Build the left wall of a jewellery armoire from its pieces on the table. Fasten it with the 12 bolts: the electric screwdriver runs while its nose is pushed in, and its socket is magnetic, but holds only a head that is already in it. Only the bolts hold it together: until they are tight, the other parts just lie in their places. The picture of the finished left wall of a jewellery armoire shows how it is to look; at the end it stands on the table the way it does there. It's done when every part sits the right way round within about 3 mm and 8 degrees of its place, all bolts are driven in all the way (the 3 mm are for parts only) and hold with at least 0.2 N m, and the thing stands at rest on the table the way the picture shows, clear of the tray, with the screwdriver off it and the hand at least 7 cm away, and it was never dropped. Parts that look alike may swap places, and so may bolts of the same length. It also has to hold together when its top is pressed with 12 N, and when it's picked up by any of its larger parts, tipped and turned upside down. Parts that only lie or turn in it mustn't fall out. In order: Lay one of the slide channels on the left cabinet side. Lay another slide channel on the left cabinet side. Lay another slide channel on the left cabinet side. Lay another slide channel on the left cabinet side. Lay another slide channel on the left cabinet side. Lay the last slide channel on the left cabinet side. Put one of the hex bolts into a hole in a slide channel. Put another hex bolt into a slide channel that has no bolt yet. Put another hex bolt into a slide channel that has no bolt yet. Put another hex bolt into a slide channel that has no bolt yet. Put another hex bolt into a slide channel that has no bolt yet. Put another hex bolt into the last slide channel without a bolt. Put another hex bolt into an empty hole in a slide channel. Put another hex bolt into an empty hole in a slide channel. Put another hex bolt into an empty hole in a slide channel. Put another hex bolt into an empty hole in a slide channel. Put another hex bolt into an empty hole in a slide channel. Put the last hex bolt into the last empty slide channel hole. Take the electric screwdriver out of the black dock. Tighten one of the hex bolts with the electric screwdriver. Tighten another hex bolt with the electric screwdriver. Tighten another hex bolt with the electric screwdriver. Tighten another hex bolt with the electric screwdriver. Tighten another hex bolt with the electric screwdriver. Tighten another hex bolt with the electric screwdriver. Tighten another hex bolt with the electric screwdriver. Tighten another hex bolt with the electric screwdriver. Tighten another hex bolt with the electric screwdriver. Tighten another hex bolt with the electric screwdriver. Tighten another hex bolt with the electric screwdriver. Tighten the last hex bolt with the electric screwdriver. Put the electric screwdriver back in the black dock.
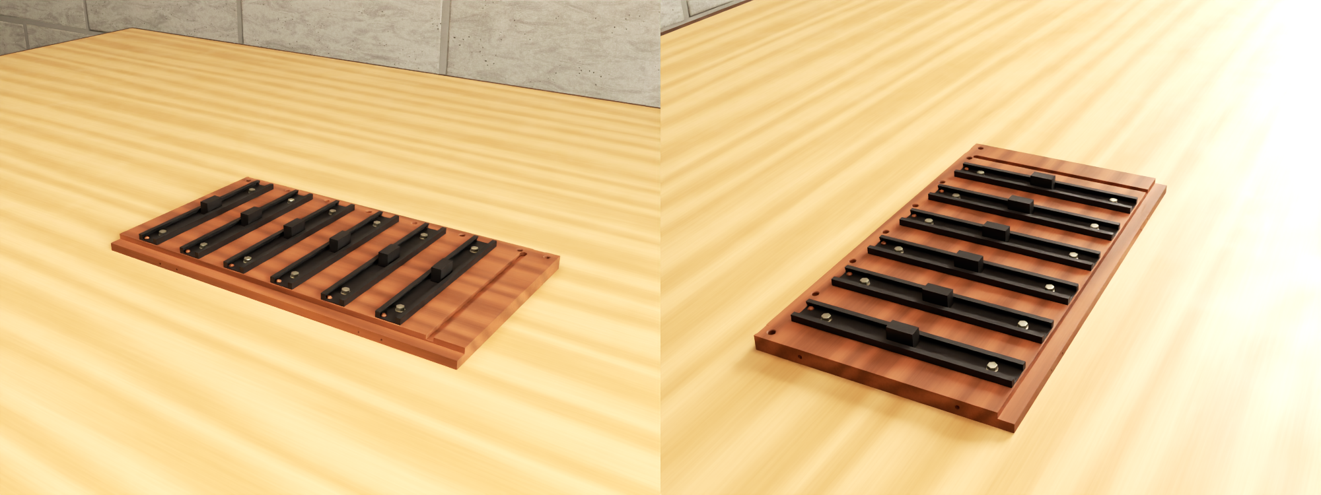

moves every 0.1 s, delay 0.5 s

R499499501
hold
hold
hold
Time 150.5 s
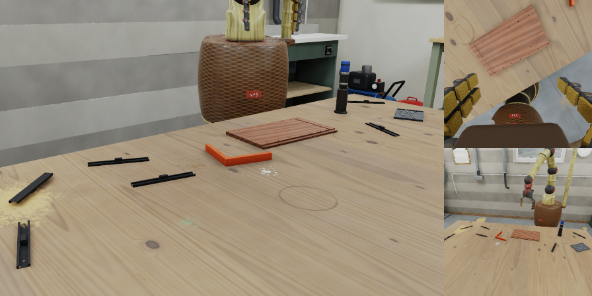C518 R536520589501600499402501482132e526387673

R499498501
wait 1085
R499500501
R499506501e500508497
R499514501e500517497
R499521501e500524497
R499524501e500528498
R499528501e500532498
R499530501e500533498
R500529501e500532497
R500526501e500529498
R499522501e500524498
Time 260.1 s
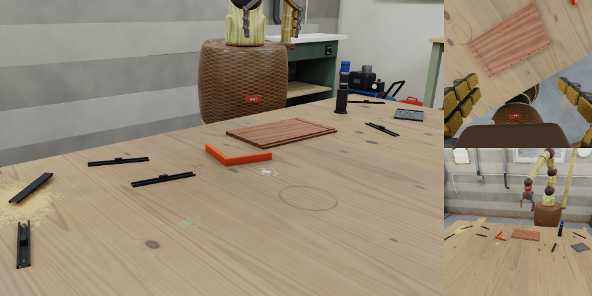C518 R536527589501600499402501482132e526396673

R499515501e500518498
R499507501
hold
hold
hold
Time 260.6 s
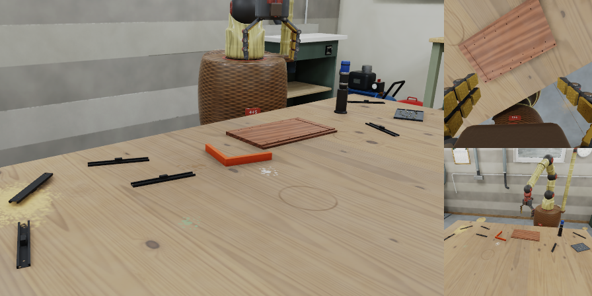C518 R536543589501600499402501482132e526412673

hold
hold
hold
hold
hold
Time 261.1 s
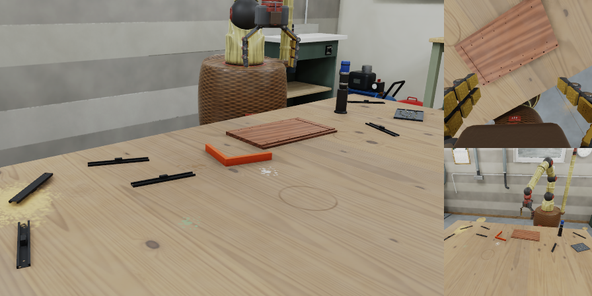C518 R536546589501600499402501482132e526413673

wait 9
R500499501500500500460
R505500501500500500460
R511502501500499500460
R521505501
R529508502
R536510503500498499460
R539511503499498499460
R540512503499498499460
R540513503500498499460
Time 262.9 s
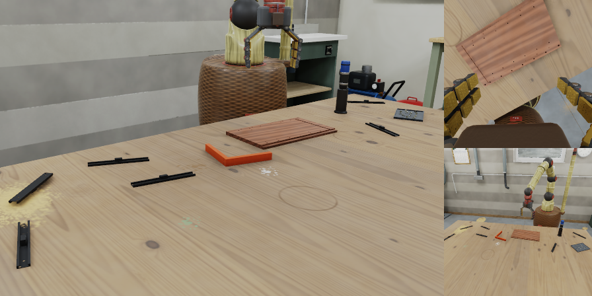C518 R539548589501600499402500481131e528414671

R541513503500498499460
R542513502500498499460
R543513502500498499460
R542513502500498499461
R542512502
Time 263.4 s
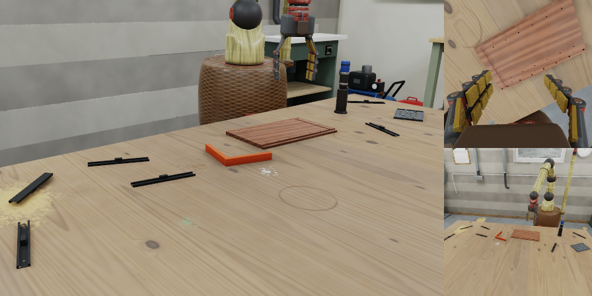C518 R560554591500600499402500479086e536417667

R541512502500498498500
R541512502
R541512501499498499500
R542512502499498499500
R542511502500498499500
